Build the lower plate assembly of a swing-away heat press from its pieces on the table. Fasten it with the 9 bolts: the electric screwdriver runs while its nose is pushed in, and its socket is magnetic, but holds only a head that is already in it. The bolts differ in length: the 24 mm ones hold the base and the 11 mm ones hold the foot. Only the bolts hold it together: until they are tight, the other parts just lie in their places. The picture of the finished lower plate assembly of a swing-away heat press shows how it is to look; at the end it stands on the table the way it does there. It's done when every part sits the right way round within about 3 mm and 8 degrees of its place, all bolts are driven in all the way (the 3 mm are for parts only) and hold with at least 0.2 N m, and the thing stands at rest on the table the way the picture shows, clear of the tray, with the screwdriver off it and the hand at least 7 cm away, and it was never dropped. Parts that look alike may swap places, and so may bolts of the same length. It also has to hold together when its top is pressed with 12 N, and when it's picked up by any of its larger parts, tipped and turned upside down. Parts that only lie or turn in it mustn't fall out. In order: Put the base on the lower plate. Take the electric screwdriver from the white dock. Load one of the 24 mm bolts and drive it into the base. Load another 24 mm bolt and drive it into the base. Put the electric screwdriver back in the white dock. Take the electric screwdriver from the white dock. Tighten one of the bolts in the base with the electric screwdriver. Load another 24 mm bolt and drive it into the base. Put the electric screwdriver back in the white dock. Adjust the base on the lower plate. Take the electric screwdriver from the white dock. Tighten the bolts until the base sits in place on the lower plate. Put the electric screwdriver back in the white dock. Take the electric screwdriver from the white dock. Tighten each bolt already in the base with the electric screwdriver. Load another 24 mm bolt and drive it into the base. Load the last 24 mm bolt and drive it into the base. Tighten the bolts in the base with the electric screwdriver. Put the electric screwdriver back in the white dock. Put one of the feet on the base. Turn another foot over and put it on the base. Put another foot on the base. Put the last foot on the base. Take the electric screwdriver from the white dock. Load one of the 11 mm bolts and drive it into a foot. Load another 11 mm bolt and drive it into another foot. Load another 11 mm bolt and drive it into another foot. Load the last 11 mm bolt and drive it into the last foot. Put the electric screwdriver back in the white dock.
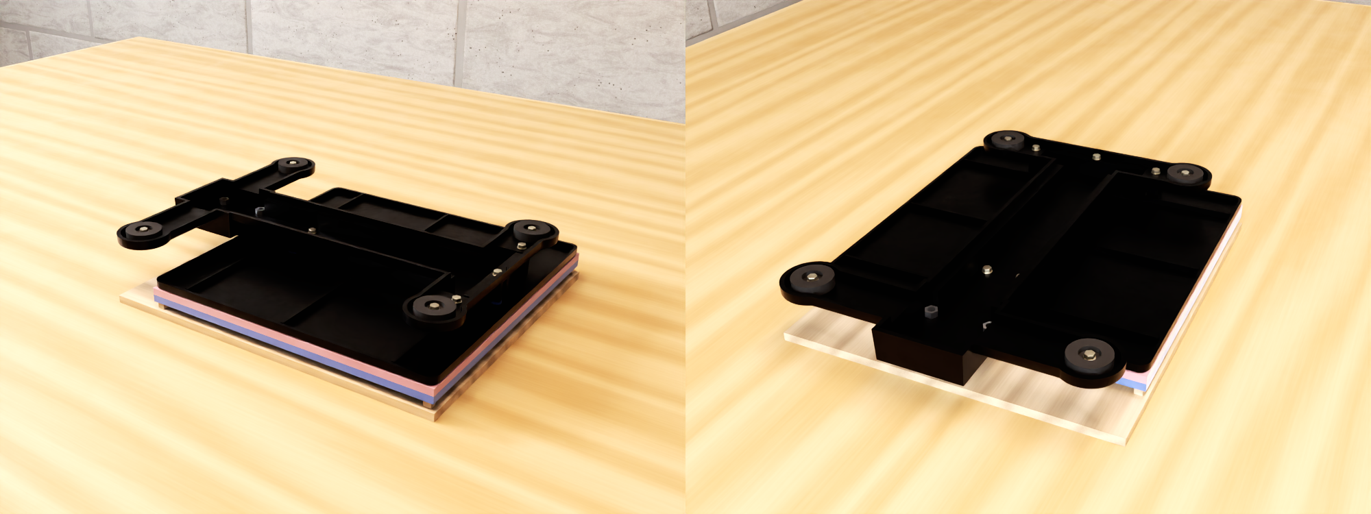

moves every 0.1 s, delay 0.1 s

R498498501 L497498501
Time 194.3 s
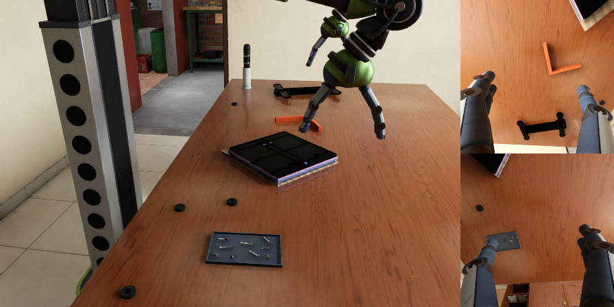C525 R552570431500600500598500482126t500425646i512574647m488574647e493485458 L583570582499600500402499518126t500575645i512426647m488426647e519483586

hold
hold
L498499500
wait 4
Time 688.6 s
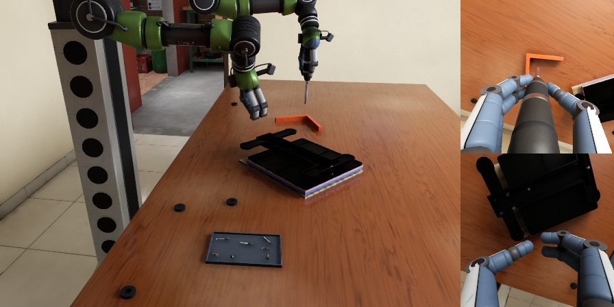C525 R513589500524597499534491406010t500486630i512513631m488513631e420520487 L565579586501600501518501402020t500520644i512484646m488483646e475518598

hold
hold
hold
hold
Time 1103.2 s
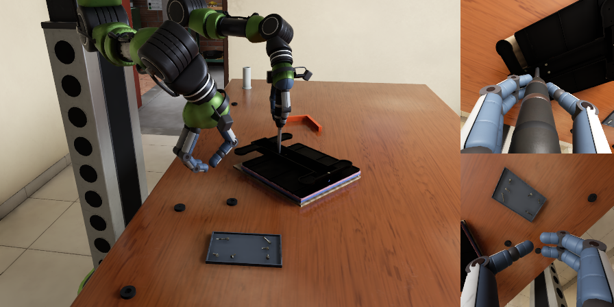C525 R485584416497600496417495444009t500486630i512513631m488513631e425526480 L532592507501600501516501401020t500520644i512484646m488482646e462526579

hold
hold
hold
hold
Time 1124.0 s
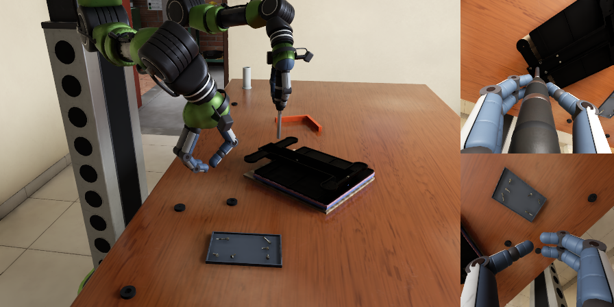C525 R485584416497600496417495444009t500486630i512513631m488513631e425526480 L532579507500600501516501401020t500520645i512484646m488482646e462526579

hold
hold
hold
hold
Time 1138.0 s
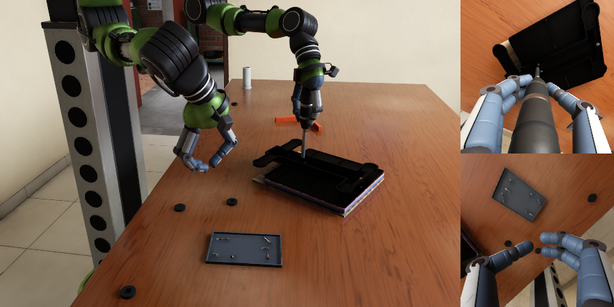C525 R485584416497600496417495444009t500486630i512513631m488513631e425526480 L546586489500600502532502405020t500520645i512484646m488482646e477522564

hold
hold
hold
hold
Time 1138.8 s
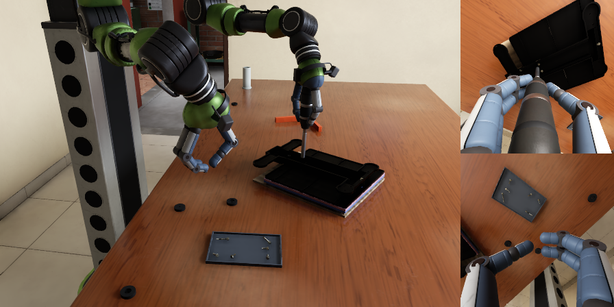C525 R485584416497600496417495444009t500486630i512513631m488513631e425526480 L546586489500600502532502405020t500520645i512484646m488482646e477522564

hold
hold
hold
hold
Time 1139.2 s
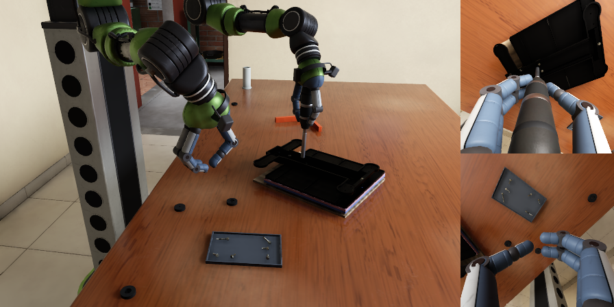C525 R485584416497600496417495444009t500486630i512513631m488513631e425526480 L546586489500600502532502405020t500520645i512484646m488482646e477522564

hold
hold
hold
hold
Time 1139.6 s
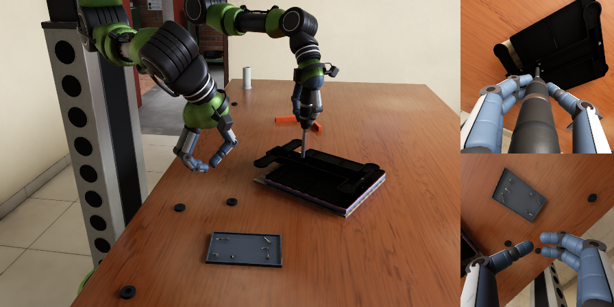C525 R485584416497600496417495444009t500486630i512513631m488513631e425526480 L546586489500600502532502405020t500520645i512484646m488482646e477522564

hold
hold
L501499499
L503500498
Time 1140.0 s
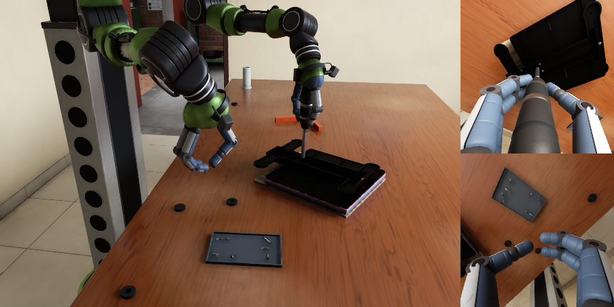C525 R485584416497600496417495444009t500486630i512513631m488513631e425526480 L546586489500600502532502405020t500520645i512484646m488482646e477522564

L505501497
L505502497
L504503499
L502504500
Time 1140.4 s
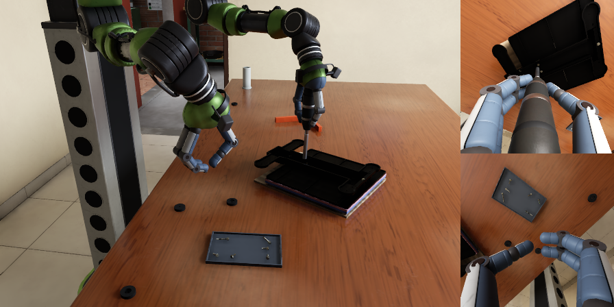C525 R485584416497600496417495444009t500486630i512513631m488513631e425526480 L548587488500600502532502405020t500520645i512484646m488482646e479521562

L501505501
L501505500
L501504500
L500503500
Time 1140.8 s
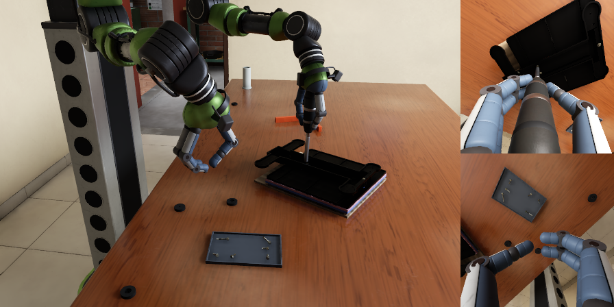C525 R485584416497600496417495444009t500486630i512513631m488513631e425526480 L549589487500600502532502405020t500520645i512484646m488482646e480521562

L499503500
L499502500
L500502500
L499498501
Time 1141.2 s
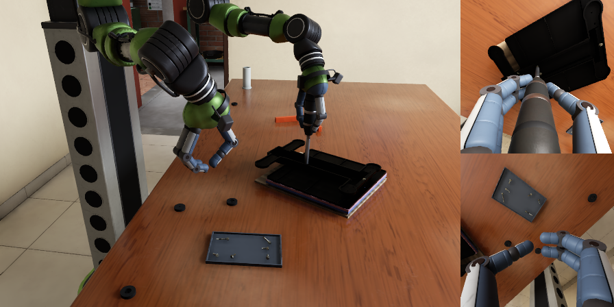C525 R485584416497600496417495444009t500486630i512513631m488513631e425526480 L549590487500600502532501405020t500520645i512484646m488482646e480521561

hold
hold
hold
hold
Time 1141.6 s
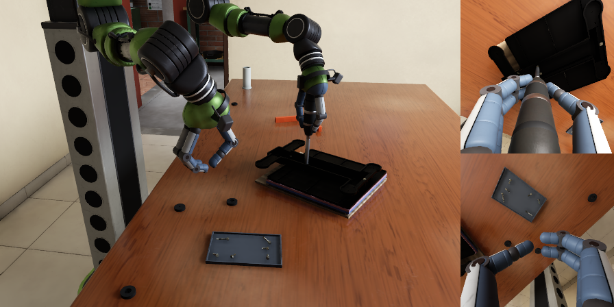C525 R485584416497600496417495444009t500486630i512513631m488513631e425526480 L549590487500600502532502405020t500520645i512484646m488482646e480521561

hold
hold
hold
hold
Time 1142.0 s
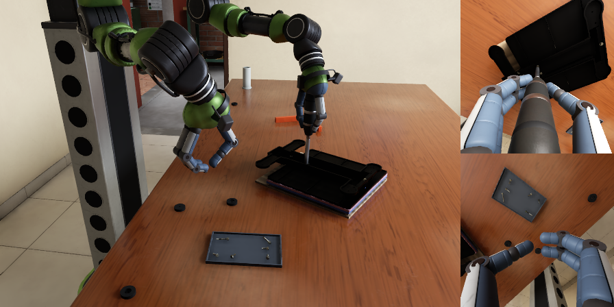C525 R485584416497600496417495444009t500486630i512513631m488513631e425526480 L549590487500600502532502405020t500520645i512484646m488482646e480521562

hold
hold
L499499501
L500501501
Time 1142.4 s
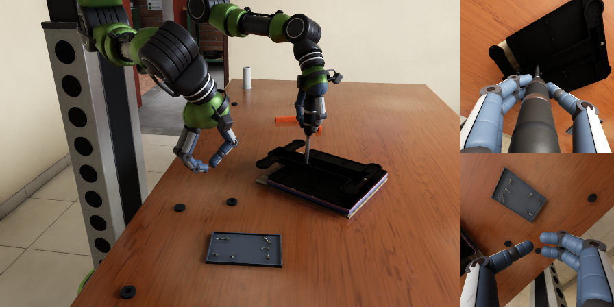C525 R485584416497600496417495444009t500486630i512513631m488513631e425526480 L549590487500600502532502405020t500520645i512484646m488482646e480521561

L501503500
L502505500
L501506500
L500505501
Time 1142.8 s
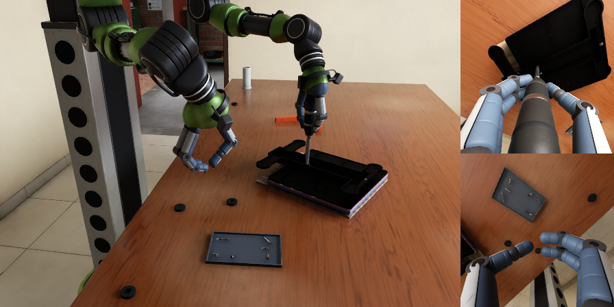C525 R485584416497600496417495444009t500486630i512513631m488513631e425526480 L549590487501600502532501405020t500520644i512484646m488482646e481521561

hold
hold
Lt500469484
L499504500
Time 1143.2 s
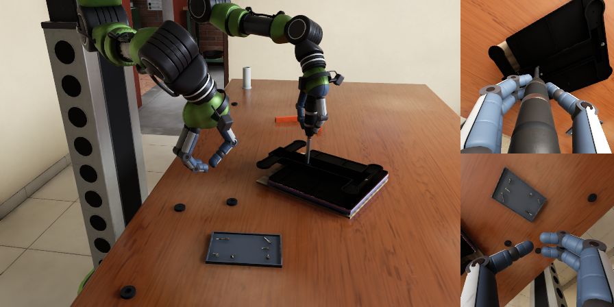C525 R485584416497600496417495444009t500486630i512513631m488513631e425526480 L549590487500600502532502405020t500519644i512483646m488481646e481520560

hold
hold
hold
L499504501
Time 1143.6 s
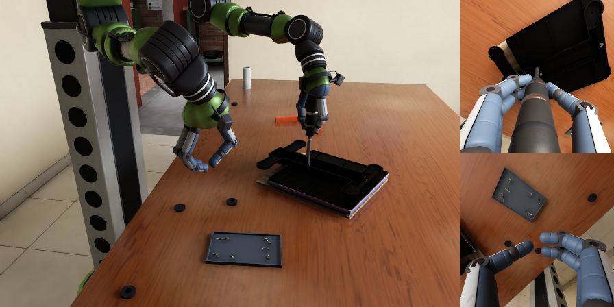C525 R485584416497600496417495444009t500486630i512513631m488513631e425526480 L550590487500600502532502405020t500519644i512483646m488481646e481520560

hold
Lt500470483i500525489m500527489
hold
hold
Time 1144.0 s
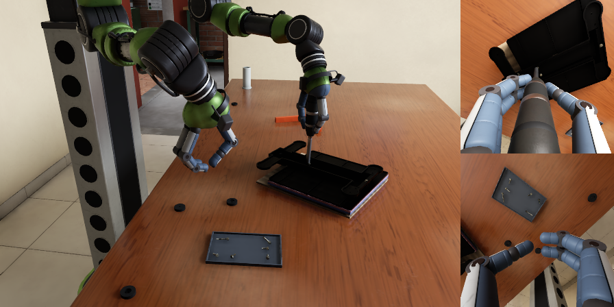C525 R485584416497600496417495444009t500486630i512513631m488513631e425526480 L550590487501600503532502405020t500519644i512483646m488480646e482520560

hold
Li500524489
hold
hold
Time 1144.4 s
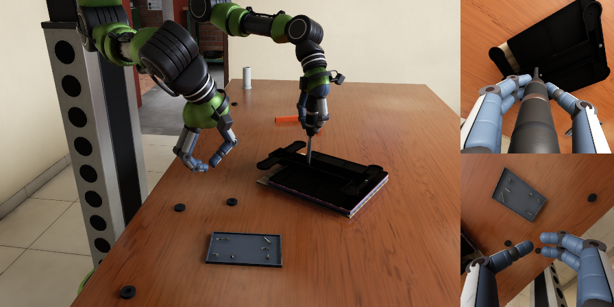C525 R485584416497600496417495444009t500486630i512513631m488513631e425526480 L550590486501600502532502405020t500519644i512483646m488480646e482520560

hold
hold
hold
L498504501
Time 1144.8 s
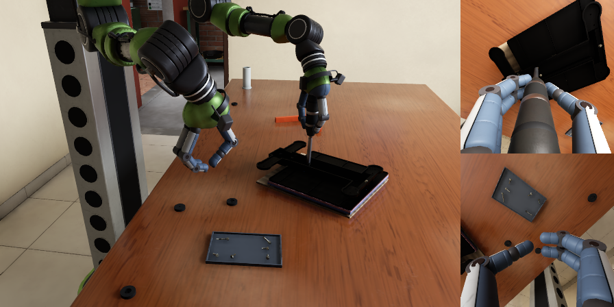C525 R485584416497600496417495444009t500486630i512513631m488513631e425526480 L550590486501600502532502405020t500519644i512483646m488480646e481520560

L499504500
hold
L499504500
L499504500
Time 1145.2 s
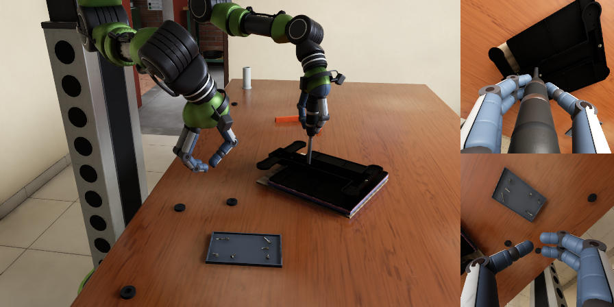C525 R485584416497600496417495444009t500486630i512513631m488513631e425526480 L550590486501600502532502405020t500519644i512483646m488480646e482520560

hold
hold
hold
hold
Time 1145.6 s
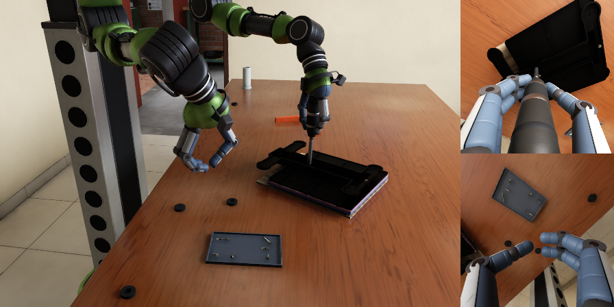C525 R485584416497600496417495444009t500486630i512513631m488513631e425526480 L551591486501600502532502405020t500519644i512483646m488480646e482520560

hold
hold
hold
hold
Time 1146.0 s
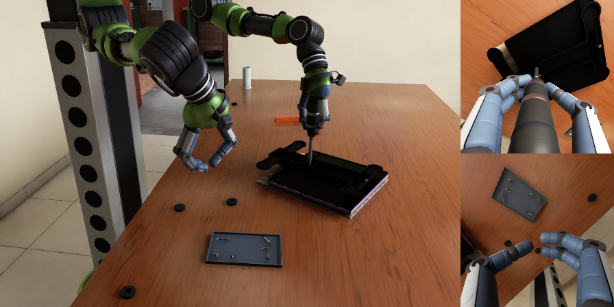C525 R485584416497600496417495444009t500486630i512513631m488513631e425526480 L551591486501600502532502405020t500519644i512483646m488480646e482520560

hold
hold
hold
hold
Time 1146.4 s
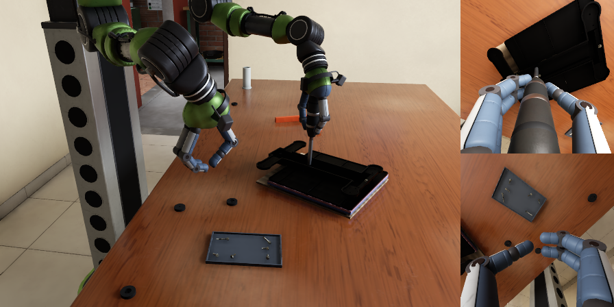C525 R485584416497600496417495444009t500486630i512513631m488513631e425526480 L551591486501600502532502405020t500519644i512483646m488480646e482520560

hold
L499503500
L500504499
hold
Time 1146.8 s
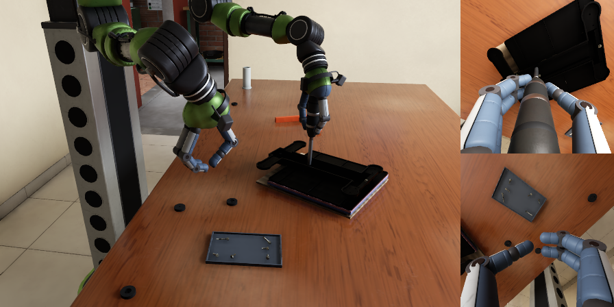C525 R485584416497600496417495444009t500486630i512513631m488513631e425526480 L551591486501600502532502405020t500519644i512483646m488480646e482520559

hold
L500503500
hold
hold
